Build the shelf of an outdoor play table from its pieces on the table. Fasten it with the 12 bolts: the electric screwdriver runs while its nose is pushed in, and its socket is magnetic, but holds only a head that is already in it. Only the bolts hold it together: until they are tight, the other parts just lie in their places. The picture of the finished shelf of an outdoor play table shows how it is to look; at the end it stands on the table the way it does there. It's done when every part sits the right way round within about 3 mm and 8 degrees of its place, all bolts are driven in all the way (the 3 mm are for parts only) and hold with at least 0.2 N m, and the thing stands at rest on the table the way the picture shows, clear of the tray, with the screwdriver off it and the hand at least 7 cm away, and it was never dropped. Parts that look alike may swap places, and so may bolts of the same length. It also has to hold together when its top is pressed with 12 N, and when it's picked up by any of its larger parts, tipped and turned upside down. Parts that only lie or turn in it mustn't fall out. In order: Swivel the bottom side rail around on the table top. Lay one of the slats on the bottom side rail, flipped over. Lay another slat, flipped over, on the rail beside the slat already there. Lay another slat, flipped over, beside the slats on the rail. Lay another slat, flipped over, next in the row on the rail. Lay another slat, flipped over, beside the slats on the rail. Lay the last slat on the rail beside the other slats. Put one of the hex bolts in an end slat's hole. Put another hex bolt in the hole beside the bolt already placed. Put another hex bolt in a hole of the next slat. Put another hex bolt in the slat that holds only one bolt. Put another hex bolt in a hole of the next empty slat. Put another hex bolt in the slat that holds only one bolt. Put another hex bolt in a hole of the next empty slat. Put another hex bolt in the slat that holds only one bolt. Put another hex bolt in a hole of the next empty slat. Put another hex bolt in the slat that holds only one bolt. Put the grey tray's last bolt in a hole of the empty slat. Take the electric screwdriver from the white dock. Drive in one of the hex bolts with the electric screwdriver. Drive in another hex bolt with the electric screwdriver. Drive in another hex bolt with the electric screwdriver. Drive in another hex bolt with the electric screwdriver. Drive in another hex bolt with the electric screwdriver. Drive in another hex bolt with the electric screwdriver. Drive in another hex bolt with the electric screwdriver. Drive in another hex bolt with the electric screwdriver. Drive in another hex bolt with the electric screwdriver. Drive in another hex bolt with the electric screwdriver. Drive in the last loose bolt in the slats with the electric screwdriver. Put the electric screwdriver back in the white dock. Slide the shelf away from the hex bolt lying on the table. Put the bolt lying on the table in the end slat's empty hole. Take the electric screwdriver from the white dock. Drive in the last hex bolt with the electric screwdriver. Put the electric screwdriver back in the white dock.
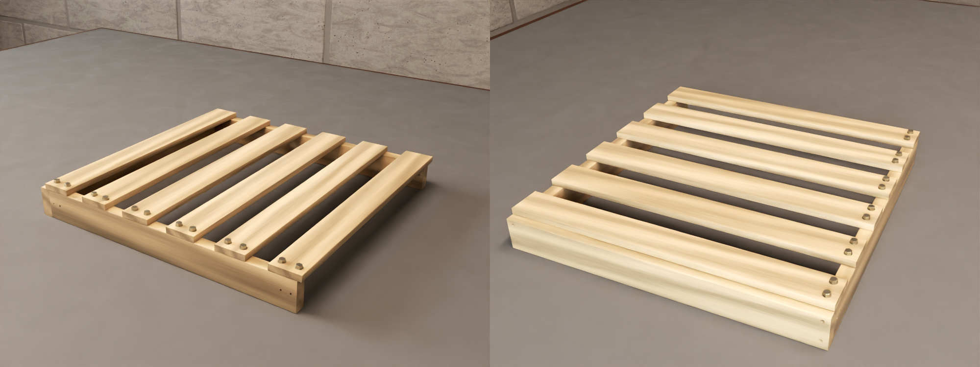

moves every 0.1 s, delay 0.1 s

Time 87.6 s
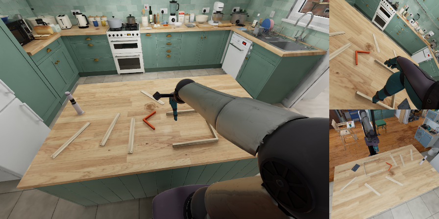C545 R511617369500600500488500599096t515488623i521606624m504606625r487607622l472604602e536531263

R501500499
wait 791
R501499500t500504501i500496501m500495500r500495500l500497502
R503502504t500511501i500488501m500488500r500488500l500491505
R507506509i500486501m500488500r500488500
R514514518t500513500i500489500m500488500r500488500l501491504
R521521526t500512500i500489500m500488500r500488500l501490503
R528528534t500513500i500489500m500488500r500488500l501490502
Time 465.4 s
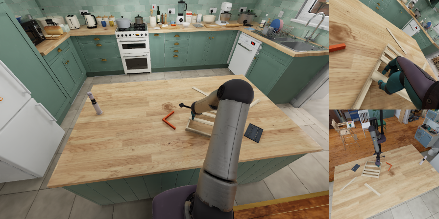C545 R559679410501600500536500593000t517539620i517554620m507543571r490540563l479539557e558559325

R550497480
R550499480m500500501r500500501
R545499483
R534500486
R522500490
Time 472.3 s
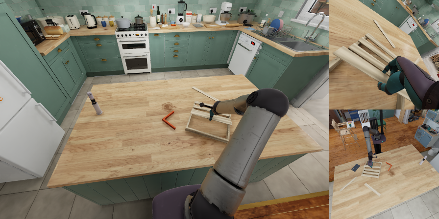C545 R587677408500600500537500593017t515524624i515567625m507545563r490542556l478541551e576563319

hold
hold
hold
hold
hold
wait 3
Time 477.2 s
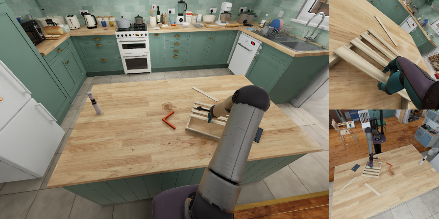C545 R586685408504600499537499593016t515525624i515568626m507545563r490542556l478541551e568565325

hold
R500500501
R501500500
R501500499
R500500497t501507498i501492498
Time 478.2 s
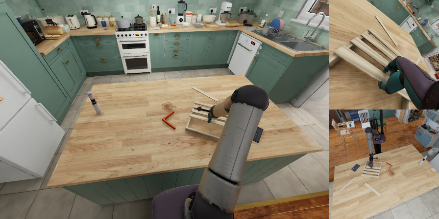C545 R586685407504600499537499593012t515528624i515565625m507545563r490542556l479541551e567565326

R499500500t500504499
R500499501
R500499500
hold
Rt501506499i501494499
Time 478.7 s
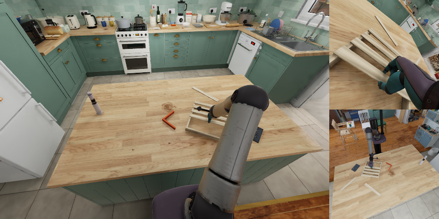C545 R586685408504600499537499593012t515527624i515564625m507545563r490543556l479541551e567565326

hold
hold
Ri501492498
Rt501507499
hold
hold
hold
R500500499
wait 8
Rt500507498
hold
hold
hold
Rt500503499i500496499
Rt500499500i500501500
Rt500498500i500503500
Rt500496500i500504500
Rt500492500i500509500m500499503r500499503l500499502
Rt500494500m500500506r500499505l500499504
Ri500505500m500500506r500498506l500498505
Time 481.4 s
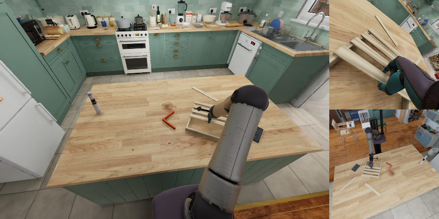C545 R586685408504600499537500593019t515523624i515569625m507544564r490542557l479541552e567565326

Rm500500506r500499506l500499505
Rm500499505r500499505l500499504
hold
Rm500500502
Rl500500501
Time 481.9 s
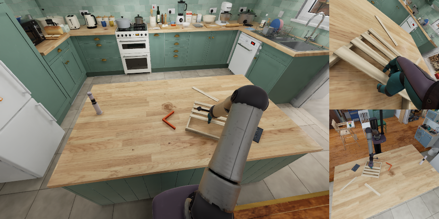C545 R586685408504600499537499593025t515519624i515574625m507543574r490540566l479539559e567565326

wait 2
R500498499
R500496499
R500492499
R499486499
R499481499
R499478499
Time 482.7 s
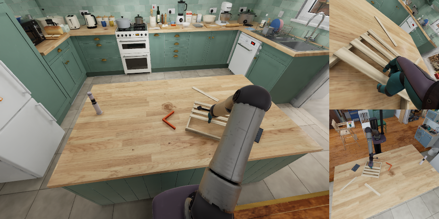C545 R586682408504600499537499593025t515519624i515574625m507543574r490540566l479539560e569563323

R500478499
R500481499
R500487499
hold
hold
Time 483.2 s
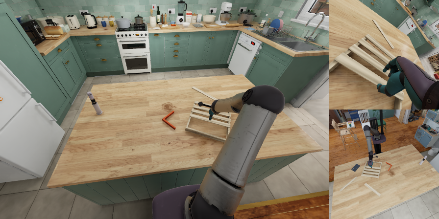C545 R586675408504600499537500593025t515519624i515574625m507543574r490540566l479539560e572560319

hold
R500499499
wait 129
B500498500
B500492500
B500483500
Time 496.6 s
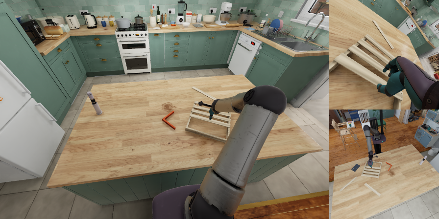C545 R587674408504600499537499593025t515519624i515574625m507543574r490540566l479539560e574560319

B500473500
B500463500
B500455500
B500448500
B499442499
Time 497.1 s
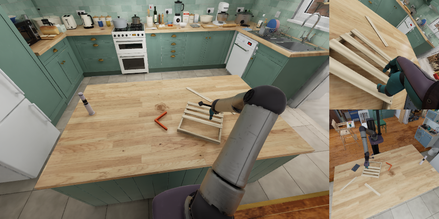C545 R592675409504600499535499594025t515519624i515574625m507543574r490540566l479539560e580562319

B499437499
B499433500
B500431500
B500430500
B500430500
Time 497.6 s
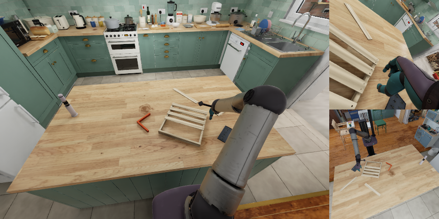C545 R590677411504600499536500593025t515519624i515574625m507543574r490540566l479539560e573563321

B499432500
B499436499
B500440499
B500445500
B500452500
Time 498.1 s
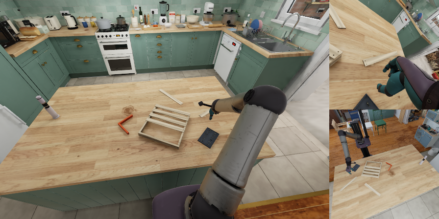C545 R590674409504600499537500593025t515519624i515574625m507543574r490540566l479539560e573560319

B500461500
B500469500
B500478500
B500488500
hold
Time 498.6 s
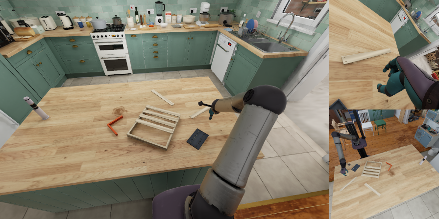C545 R585676409503600499537500593025t515519624i515574625m507543574r490540566l479539560e571562320

hold
hold
hold
hold
hold
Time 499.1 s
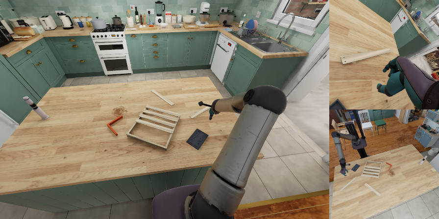C545 R585676409504600499537500593025t515519624i515574625m507543574r490540566l479539560e571562320

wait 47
Rt500499501i500502501
Rt500493502i499509502
Rt500482502i499520501
Rt500474499i500526498
Rt500477497i501521496
Ri501511497
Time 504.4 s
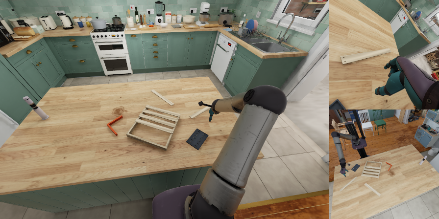C545 R585676409504600499537500593059t515497625i514599626m507544574r490540566l479539560e571562320

hold
hold
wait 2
R498499500t500513501i500490501
R493499504t501516501i500488501
R486499510501501501500t500514499i500488499
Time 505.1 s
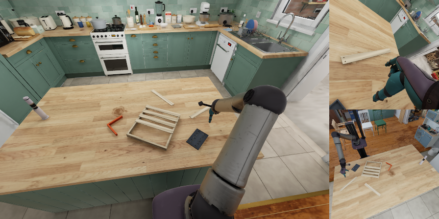C545 R584676409504600499537500593060t515495624i515597626m507544574r490540566l479539560e571562320

R475500519501501502500t500509493i500490490
R465501526501501503500t501511486i501488483
R457501532501501503500t501510485i501490485
R453501535502502504500t500504491i500497492
R451500537502502504500t499502497i499500500e483519523
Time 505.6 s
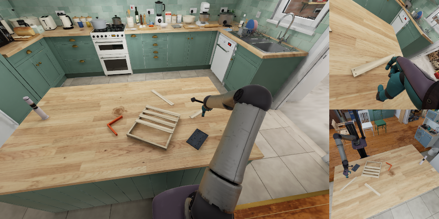C545 R569677422499600501539500592031t516515609i516578608m507544574r490540566l479539560e565567328

R450501537502502504500t500507498i500495500m500500498r500500499l500500499
R451501537502502504500t501514497i502487497m500500497r500500497l500500497
R451501537502502504500t501516496i502485495m500500497l501500497
R452500537502502504500t500496499i500504499m500500502r500500502l500500501
R452500537502502503500t500490501i499511502r500500502l500500502e478530523
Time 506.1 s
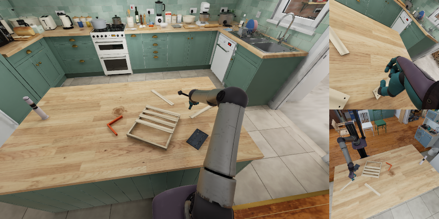C545 R549677437494600503541500591011t516529606i518565606m507544571r490540563l479539557e558575336

R452500537502502504500i498511502r500500502
R452500537503502504500r500500501l500500501
R452500537503502504500
R453502535502502503500
R458506532502501503500
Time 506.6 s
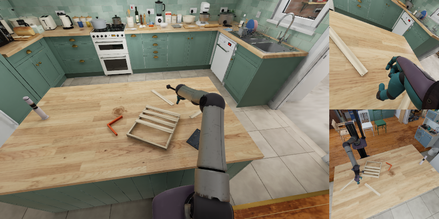C545 R527678454488599506544500590028t516517607i516577608m507544574r490540566l479539559e547589345

R467512526502501503500
R478518517
R488521509
R495518503
R499513500
